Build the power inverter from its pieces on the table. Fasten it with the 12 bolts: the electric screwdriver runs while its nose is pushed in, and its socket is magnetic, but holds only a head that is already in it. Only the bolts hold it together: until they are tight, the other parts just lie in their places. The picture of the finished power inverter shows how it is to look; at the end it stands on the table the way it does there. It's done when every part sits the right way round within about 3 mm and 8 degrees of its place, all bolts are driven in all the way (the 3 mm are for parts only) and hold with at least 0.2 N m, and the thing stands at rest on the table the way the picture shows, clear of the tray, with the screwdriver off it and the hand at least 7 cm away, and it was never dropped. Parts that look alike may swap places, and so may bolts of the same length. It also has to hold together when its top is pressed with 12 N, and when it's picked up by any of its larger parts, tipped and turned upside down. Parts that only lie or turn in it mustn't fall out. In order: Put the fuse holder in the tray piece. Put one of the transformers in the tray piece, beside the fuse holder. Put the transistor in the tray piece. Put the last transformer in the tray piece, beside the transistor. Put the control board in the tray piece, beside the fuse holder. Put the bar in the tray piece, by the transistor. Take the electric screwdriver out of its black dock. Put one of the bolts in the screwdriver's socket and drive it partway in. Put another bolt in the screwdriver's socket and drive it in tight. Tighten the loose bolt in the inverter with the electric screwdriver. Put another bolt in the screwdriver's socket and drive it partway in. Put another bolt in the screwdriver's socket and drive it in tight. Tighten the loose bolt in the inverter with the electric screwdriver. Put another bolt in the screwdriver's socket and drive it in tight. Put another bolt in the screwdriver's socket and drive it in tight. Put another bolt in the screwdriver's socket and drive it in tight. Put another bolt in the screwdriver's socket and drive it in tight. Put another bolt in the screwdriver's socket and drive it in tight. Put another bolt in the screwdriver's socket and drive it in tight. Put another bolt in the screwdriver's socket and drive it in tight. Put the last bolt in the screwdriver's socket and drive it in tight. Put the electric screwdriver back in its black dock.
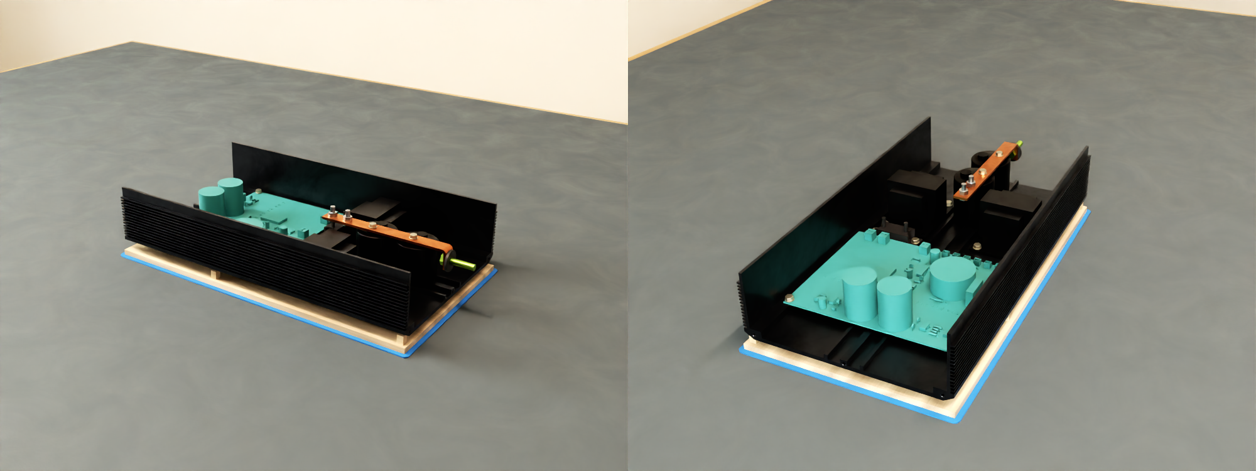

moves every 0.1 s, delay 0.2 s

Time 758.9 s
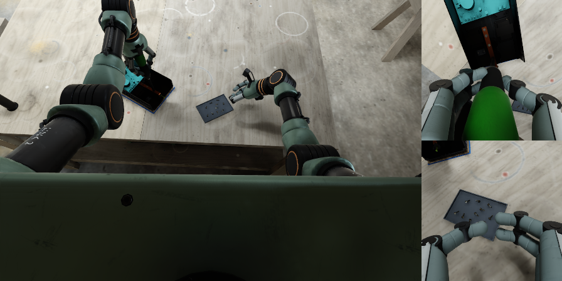C569 R524688378441574531559514580009t500486629i512512631m488512631e559620283 L436661388498600499577502564020t500521645i512486646m488483646e439599308

hold
hold
hold
hold
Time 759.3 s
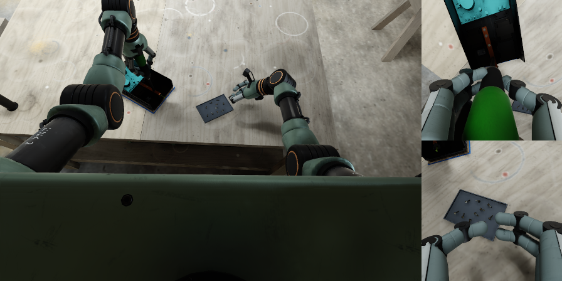C569 R524688378441574531559514580009t500486629i512512631m488512631e559620283 L436661388498600499577502564020t500521645i512486646m488483646e439599308

hold
hold
L500503498
L500499498
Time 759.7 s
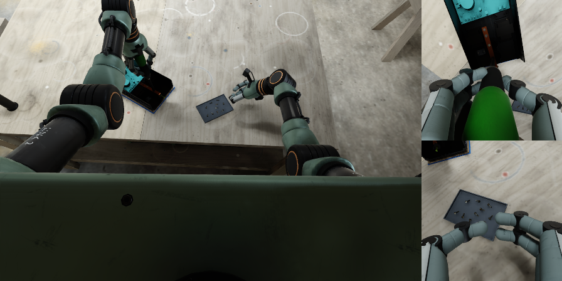C569 R524688378441574531559514580009t500486629i512512631m488512631e559620283 L436661388498600499577502564020t500521645i512486646m488483646e439599308

L500495499
L498492500
L495489502
L489487505
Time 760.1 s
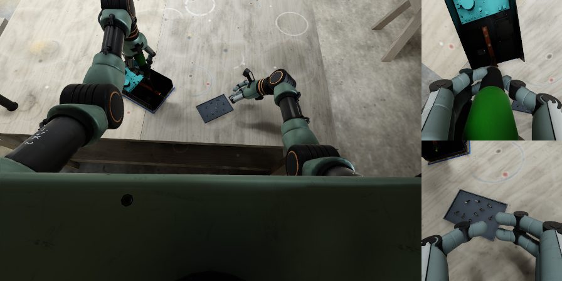C569 R524688378441574531559514580009t500486629i512512631m488512631e560620283 L436660387498600498577503564020t500521645i512486646m488483646e439599308

L484491507
L484497507
L487501506
L493503503
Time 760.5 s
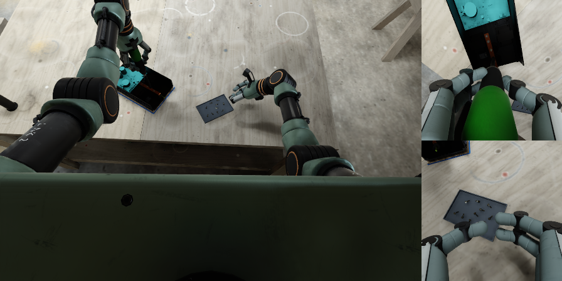C569 R524688378441574531559514580009t500486629i512512631m488512631e560620283 L430657390498600498577503564020t500521645i512486646m488483646e436593312

L498501500
L501499498
hold
hold
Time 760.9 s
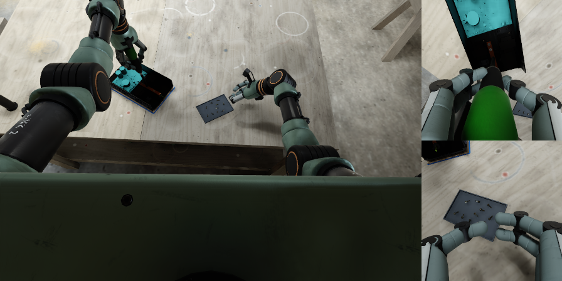C569 R524688377441574531559514580009t500486629i512512631m488512631e560620282 L428659392498600498577503564020t500521645i512486646m488483646e435590313

hold
hold
hold
hold
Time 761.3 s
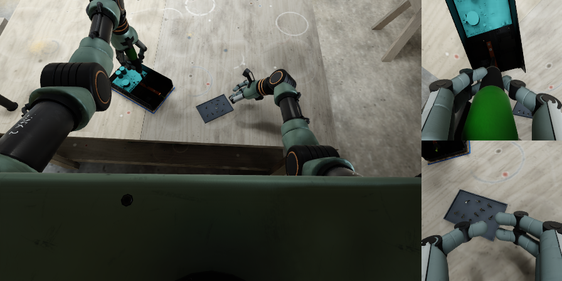C569 R524688378441574531559514580009t500486629i512512631m488512631e560620283 L428659392498600498577503564020t500521645i512486646m488483646e435590313

hold
hold
hold
hold
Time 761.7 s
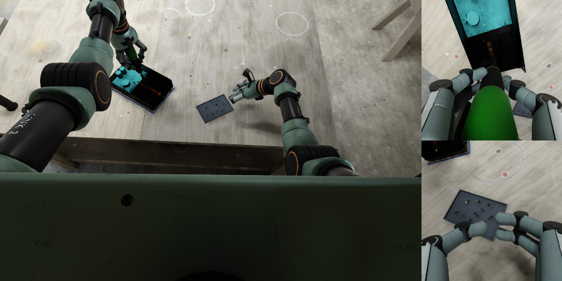C569 R524688378441574531559514580009t500486629i512512631m488512631e560620283 L428659392498600498577503564020t500521645i512486646m488483646e435590313

hold
hold
hold
hold
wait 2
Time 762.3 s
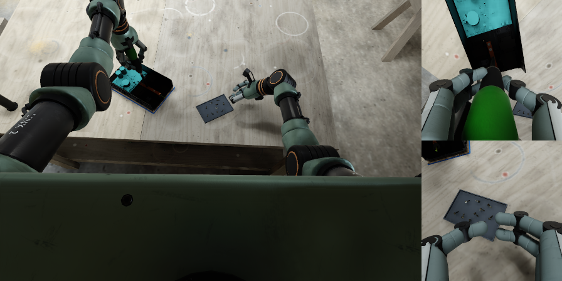C569 R524688378441574531559514580009t500486629i512512631m488512631e560620283 L428659392498600498577503564020t500521645i512486646m488483646e435590313

hold
hold
hold
hold
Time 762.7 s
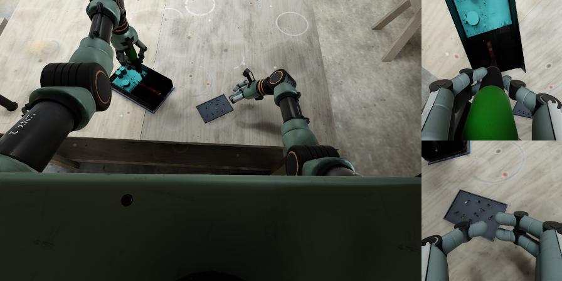C569 R524688378441574531559514580009t500486629i512512631m488512631e560620283 L428659392498600498577503564020t500521645i512486646m488483646e435590313

hold
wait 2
L500499498
L500501498
L500502497
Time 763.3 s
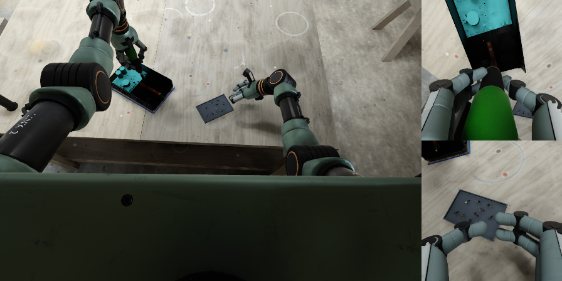C569 R524688378441574531559514580009t500486629i512512631m488512631e560620283 L428659392498600498577503564020t500521645i512486646m488483646e435590314

L500503497
hold
L499503497
hold
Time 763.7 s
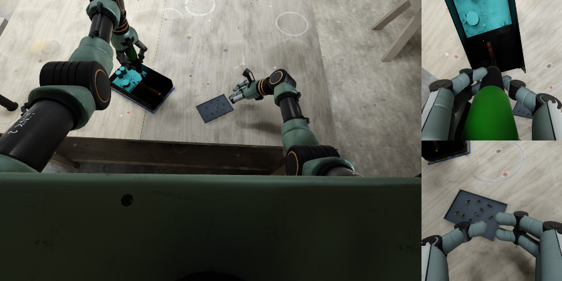C569 R524688378441574531559514580009t500486629i512512631m488512631e559620283 L428659393498600498577503564020t500521645i512486646m488483646e435589314

L500503496
L500503496
hold
L500503496
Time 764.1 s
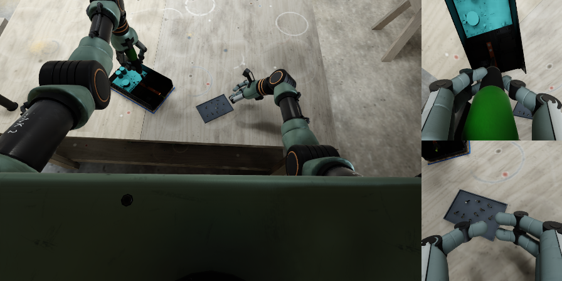C569 R524688378441574531559514580009t500486629i512512631m488512631e560620283 L428660392498600498577502564020t500521645i512486646m488483646e435589314

hold
hold
L500504497
hold
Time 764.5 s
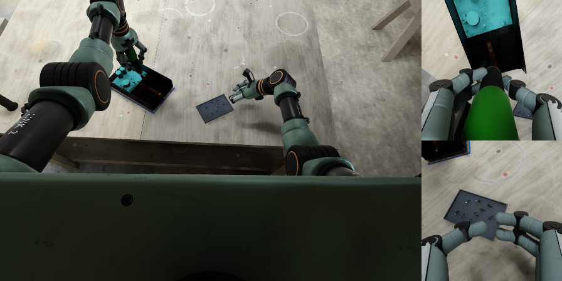C569 R524688378441574531559514580009t500486629i512512631m488512631e559620283 L427660392498600499577502564020t500521645i512486646m488483646e435590314

hold
hold
L501504496
hold
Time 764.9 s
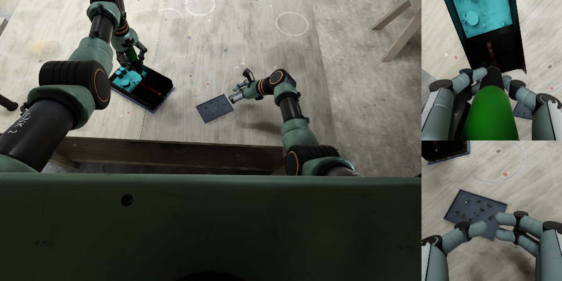C569 R524688378441574531559514580009t500486629i512512631m488512631e559620283 L427660393498600499577502564020t500521645i512486646m488483646e435589314

hold
L500504496
hold
hold
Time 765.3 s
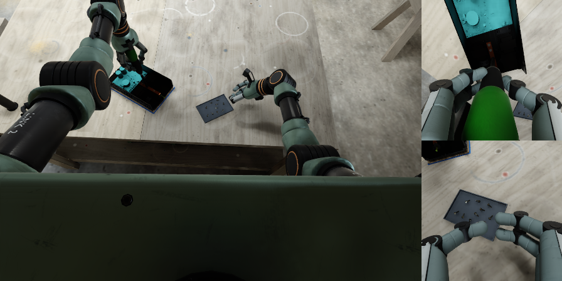C569 R524688378441574531559514580009t500486629i512512631m488512631e559620283 L428661392498600499577502564020t500521645i512486646m488483646e435589314

L500504497
hold
L500504496
hold
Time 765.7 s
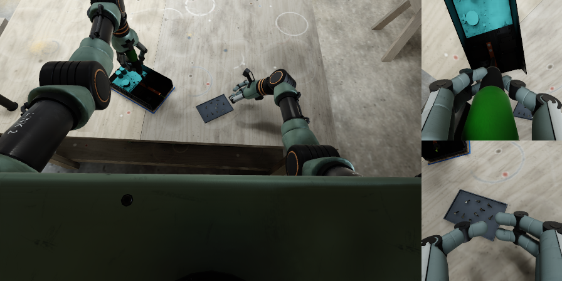C569 R524688378441574531559514580009t500486629i512512631m488512631e559620283 L427661393498600499577502564020t500521645i512486646m488483646e435588315

hold
hold
hold
hold
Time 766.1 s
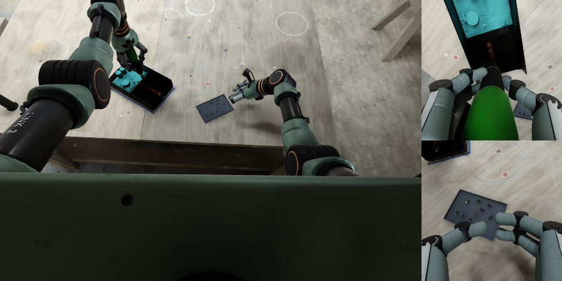C569 R524688378441574531559514580009t500486629i512512631m488512631e559620283 L427661393498600499577502564020t500521645i512486646m488483646e435589315

hold
hold
Lt500470485i500522490m500526487
L500505496t500485494i500511496m500513495
Lt500501500i500500501m500501500
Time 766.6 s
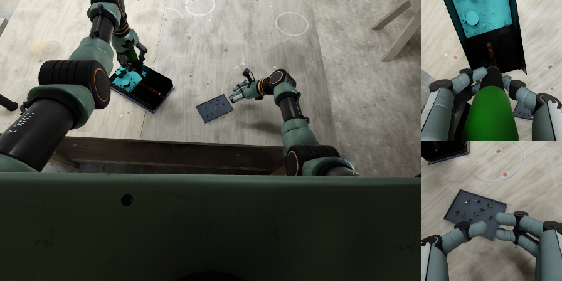C569 R524688378441574531559514580009t500486629i512512631m488512631e559620283 L427661393498600499577502564020t500521645i512486646m488483646e435589315

Lt500502500i500499500m500499500
Lt500502500i500497500m500498500
Lt500502500m500497500
Li500498500m500498500
Li500498500
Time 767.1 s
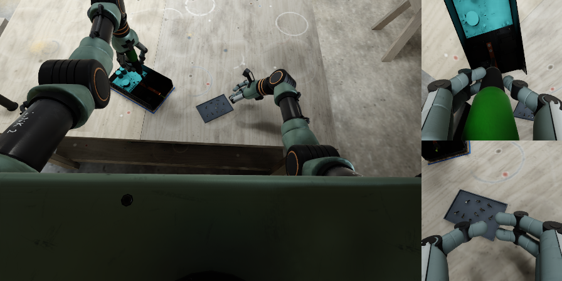C569 R524688378441574531559514580009t500486629i512512631m488512631e559620283 L427661393498600499577502564028t500525645i512482646m488479646e435588315

Lt500499500i500499500
Lt500498500i500496500m500498500
L501504495498500499500t500499500i500495500
Lm500498500
Lt500501501i500500501m500500501
Lt500497501i500504501m500504501
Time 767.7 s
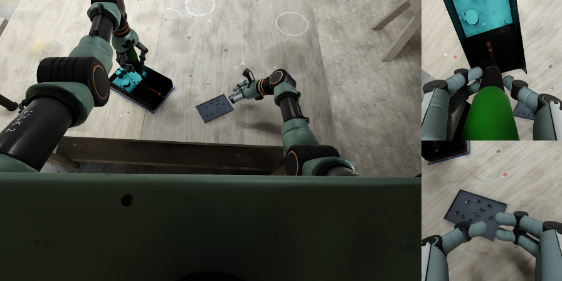C569 R524688378441574531559514580009t500486629i512512631m488512631e559620283 L428661393499600498577502564030t500524645i512478646m488477646e435587316

L500504495t500496500m500504500
Lt500495500i500506500m500506500
Lt500500499i500506500m500506500
Lt500499500i500502500m500501500
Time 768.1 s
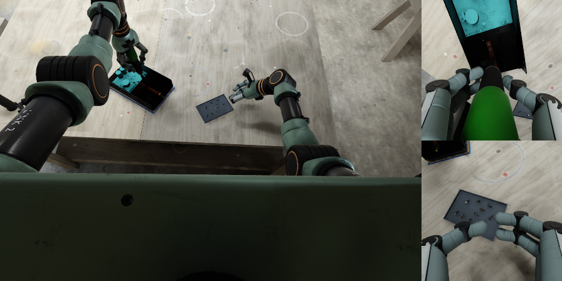C569 R524688378441574531559514580009t500486629i512512631m488512631e559620283 L428661393499600498577502564025t500523646i512481647m488480647e435587315

Lt500485495i500511496m500510496
L500505496t500472488i500520491m500519491
Lt500465481i500526487m500526487
L500504495m500525488
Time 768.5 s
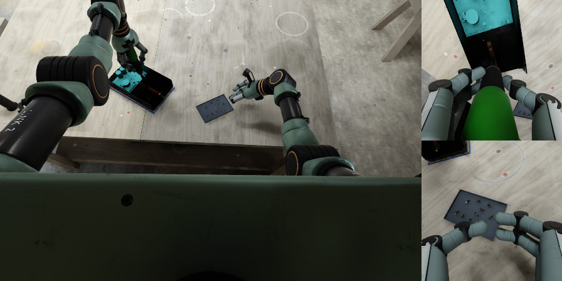C569 R524688378441574531559514580009t500486629i512512631m488512631e559620283 L428662393499600498577502564022t500522645i512484647m488483647e435587316

L500504495t500466482i500526488m500526488
hold
hold
hold
hold
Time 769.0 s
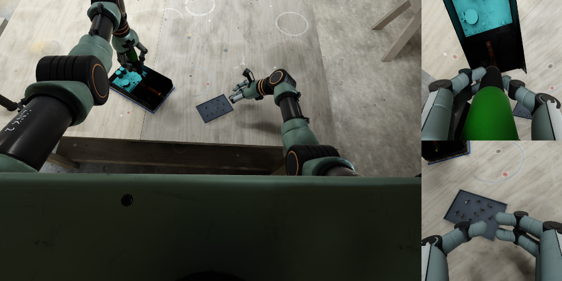C569 R524688378441574531559514580009t500486629i512512631m488512631e559620283 L428662393499600498577502564020t500521645i512484646m488483646e435587316

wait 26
R502500499501498498500t500502500i500499500m500499500 L500503495
R507501498503494494500t500504499i500497499m500497499 L500502496
R515503496506487489500t500506497i500495498m500495498 L500500496
R525505494510479483500t500506496i500495497m500495497 L500496496
R532506494512473478500t500498501i500501501m500501501 L501491497
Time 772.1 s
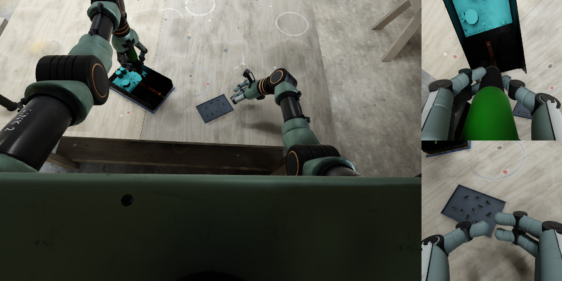C569 R528689377444578529551505586003t500490628i512510630m488510630e560620283 L428661393499600498577502564020t500521645i512484646m488483646e435587315

R535509494512468475500 L502482497500500499500
R536510493512465473500t500496503 L507474496501501497500
R536510491510464473500 L515478490502503494500
R535510490507464475500 L525487486504505491500
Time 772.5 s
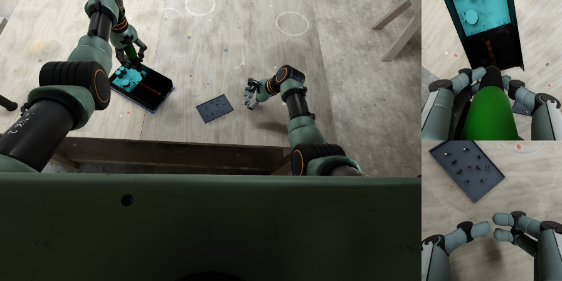C569 R543693374463590523504477597004t500489629i512510631m488510630e563620283 L429655392501600498577500564020t500521645i512484647m488483646e435591312

R535510491505463475500 L535498481506506486500
R535512492502464476500 L541505479507507483500t500467482
R532511493500467479500 L543508479507507482500
R526508495500473483500 L545509481508506481500
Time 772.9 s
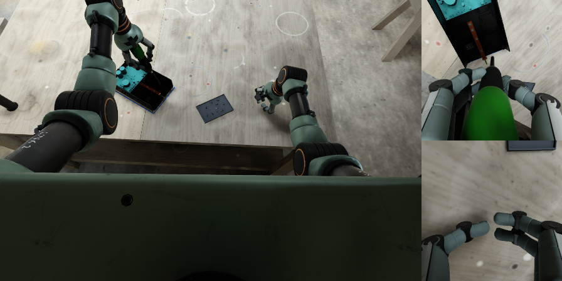C569 R559699371488598516445480581005t500488629i512511631m488511631e564619285 L443654385520598506581481556020t500521645i512484647m488483646e436605302

R517504496500482489500 L544510480508505481500
R509501497500491494500 L543509479508505481500m500527487
R504499498500497497500 L544509479508504480500
L545510479508502480500
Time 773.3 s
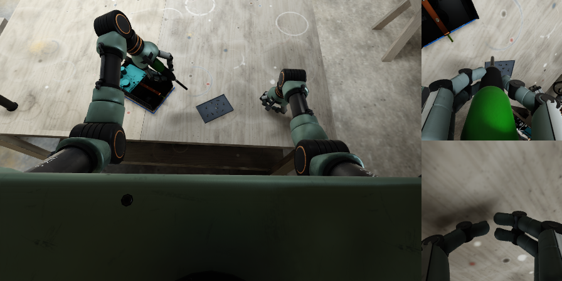C569 R567701370501599514421492561005t500488629i512511631m488511631e564619285 L464658377547587514575452545020t500521645i512484647m488483646e438617289

L545511479508501480500
L543510481508500482500
L538509482507500483500
L529506485506499486500
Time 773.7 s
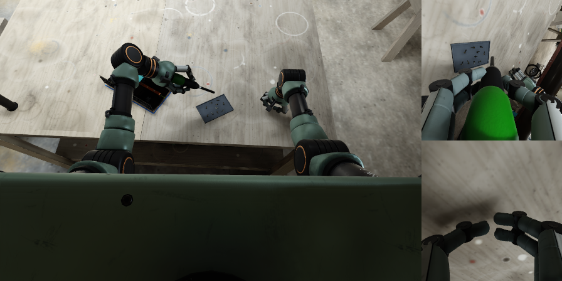C569 R568702370502599514421493561005t500488629i512511631m488511631e564619286 L484663370569568523559428536020t500521645i512484647m488483646e443624276

L517504490504499491500
L508501495502500496500
R499499499
L500499498
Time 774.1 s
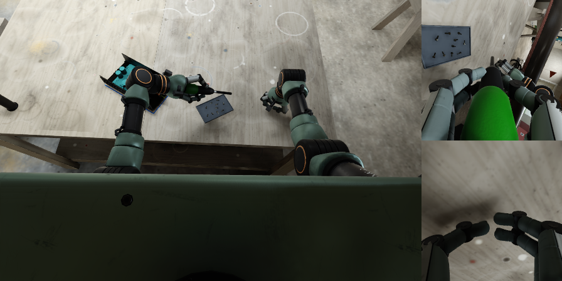C569 R567702370502599514421493561005t500488629i512511631m488511631e564619286 L493665366578556527547418532020t500520645i512484647m488483646e446626270

hold
hold
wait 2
B500502500
B502511500
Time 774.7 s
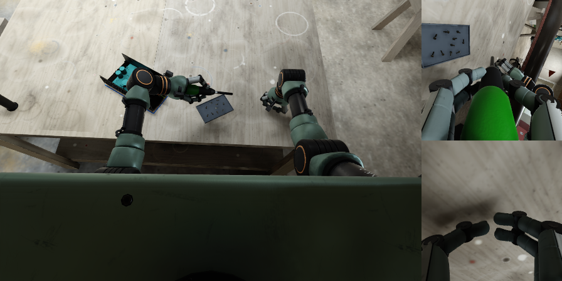C569 R567702370502599514421493561005t500488629i512511631m488511631e564619286 L493666366578556527547418532020t500520645i512484647m488483646e446626270

B505524500
L496498500500500499500 B508537500
B510548500
L494499500 B512556500
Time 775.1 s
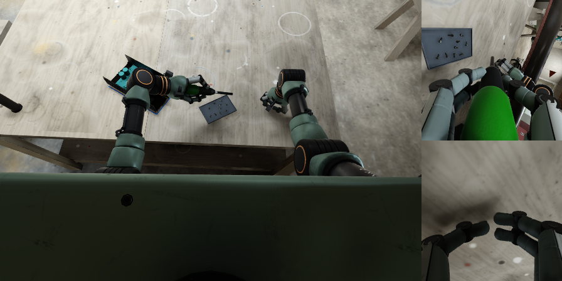C569 R566702370501599514421492561005t500488629i512511631m488511631e561619286 L492665366578556527548418532020t500520645i512484647m488483646e443626270

B513559499
Lt500467483 B512558499
B511555500
B510547500
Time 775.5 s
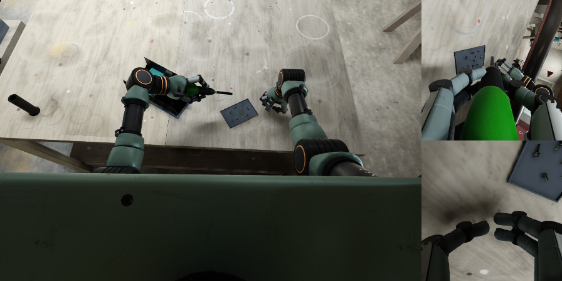C569 R568702370502599514421493561005t500488629i512511631m488511631e565618285 L493666366579555527547418532020t500520645i512484647m488483646e447626269

B508536500
B505524500
hold
hold
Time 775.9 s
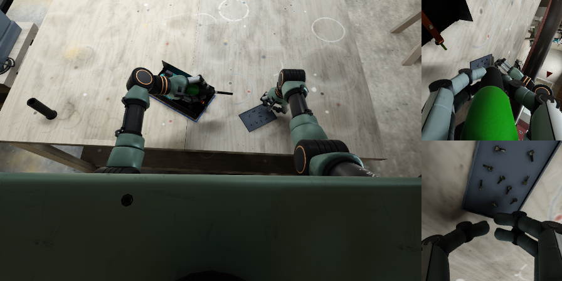C569 R569701370502599514421493561005t500488629i512511631m488511631e566619285 L494666365579555527547418532020t500520645i512484647m488483646e448626269

hold
hold
hold
Li500526487
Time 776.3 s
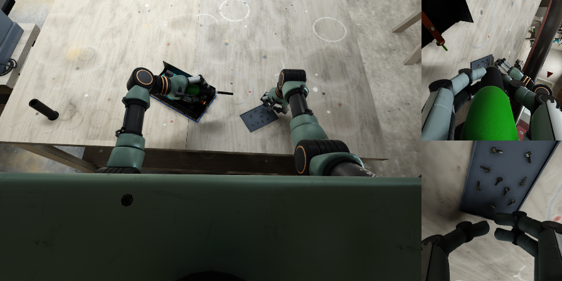C569 R567702370502599514421492561005t500488629i512511631m488511631e563619286 L493665366579556527547418532020t500520645i512484647m488483646e444626270

hold
hold
hold
hold
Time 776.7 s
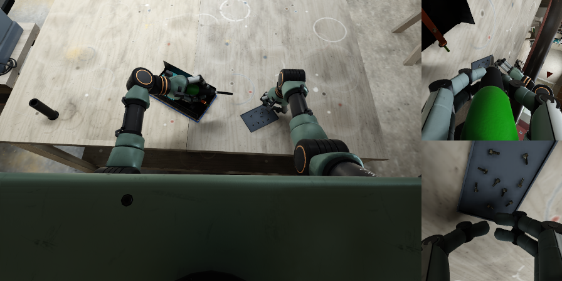C569 R568702370502599514421493561005t500488629i512511631m488511631e565619286 L493665366579555527547418532020t500520645i512484647m488483646e446626270

hold
hold
hold
hold
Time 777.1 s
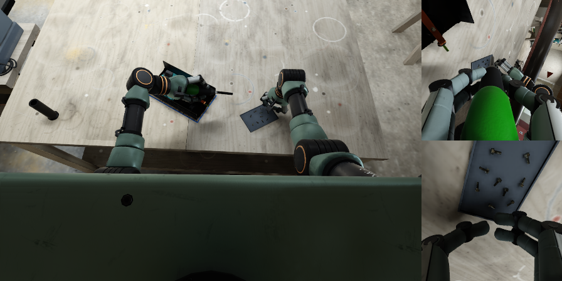C569 R567702370502599514421493561005t500488629i512511631m488511631e564619286 L493665366579556527547418532020t500520645i512484647m488483646e446626270

hold
hold
hold
hold
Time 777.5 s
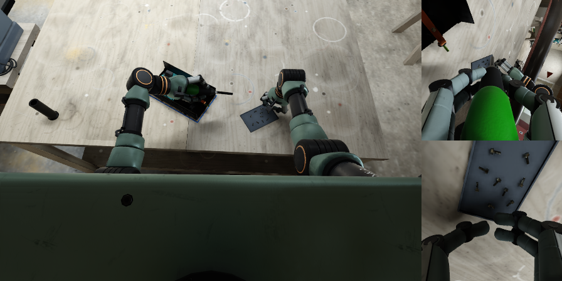C569 R567702370502599514421493561005t500488629i512511631m488511631e564619286 L493665366579555527547418532020t500520645i512484647m488483646e446626270

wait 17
Lt500468483
hold
hold
hold
hold
hold
hold
hold
hold
hold
R499500499500502500500
R499503498500506500500
R498507498500511500500
R498511498501516500500
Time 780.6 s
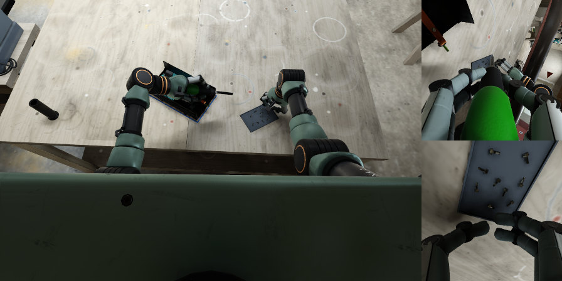C569 R567702370502599514424493564005t500488629i512511631m488511631e564618286 L493665366579556527547418532020t500520645i512484647m488483646e446626270

R498512499501516500500
R499511499500512500500
R500508499500507499500
R500504498
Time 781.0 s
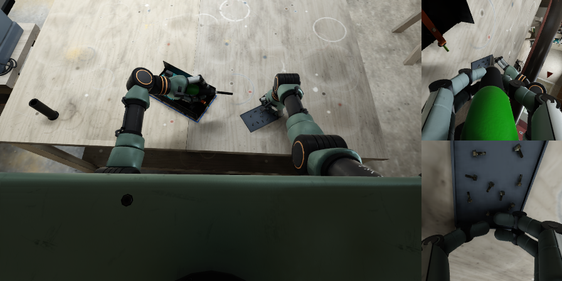C569 R567708370505599514439492579005t500488629i512511631m488511631e562616289 L493665366579556527547418532020t500520645i512484647m488483646e446626270

R499501499
hold
R500498498
hold
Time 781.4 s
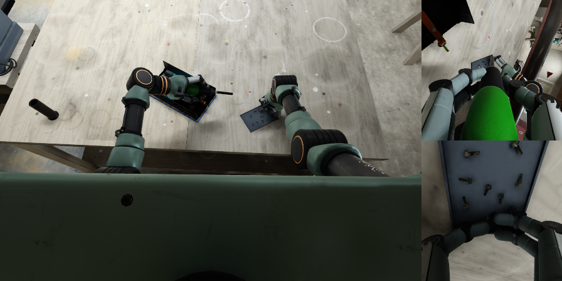C569 R566710370506599514441493580005t500488629i512511631m488511631e562615291 L493665366579555527547418532020t500520645i512484647m488483646e446626270

hold
hold
R500499499
R500501499
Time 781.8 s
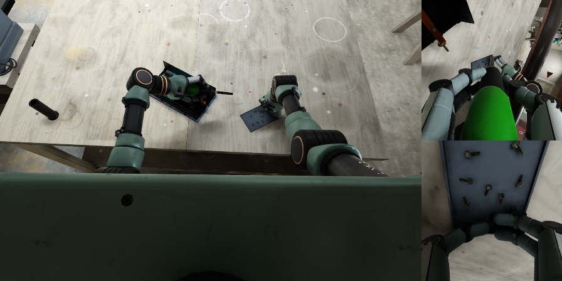C569 R566710370506599514441493580005t500488629i512511631m488511631e562615290 L493665366579555527547418532020t500520645i512484647m488483646e446626270

R500503499
R500503498
R500502498t500504500i500497500m500497500
Rt500505501i500496501m500495500 Lm500528486
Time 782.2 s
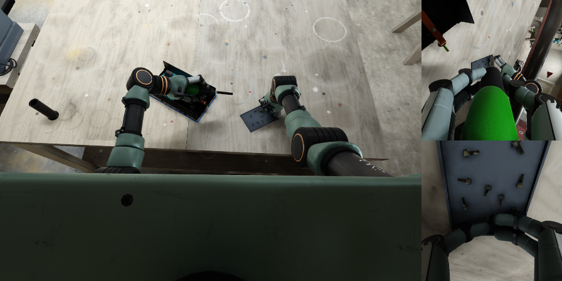C569 R567711370506599514441493580004t500489629i512510630m488511631e562614292 L493665366579555527547418532020t500520645i512484647m488483646e446626270

R500501497i500496501m500495500
Rt500503501i500496501m500496500
R500501497t500501499i500499500m500498499
Rt500502498i500499499m500498498
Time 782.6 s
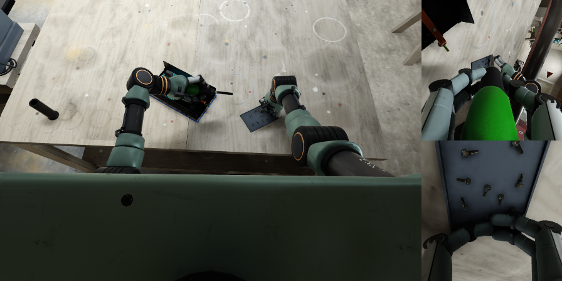C569 R567711370506599514441493580000t500494629i512506630m488506631e562614292 L493665366579555527547418532020t500520645i512484647m488483646e446626270

Ri500499500
Rm500498499
hold
hold
